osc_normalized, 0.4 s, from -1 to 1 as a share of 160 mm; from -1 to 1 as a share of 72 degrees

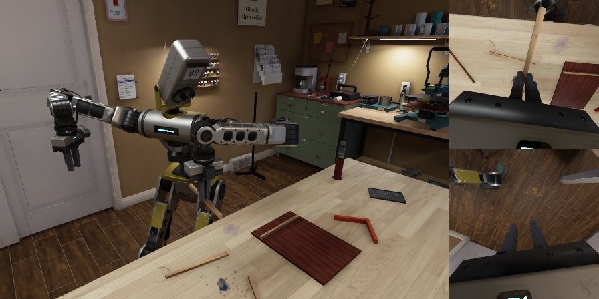R 384 -225 257, 0 0 -100, 97 26 0, 27. L 361 286 228, 1 -1 -100, -78 62 -1, 7. Base. Camera 1049 620 679, -87 -34 -36, -36 93 0

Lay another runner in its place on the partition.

[0.000, 0.000, 0.000, 0.000, 0.000, 0.000, 0.50, -0.192, 0.463, -0.186, 0.003, -0.001, 0.285, 0.99, 0.000, 0.000, 0.000]
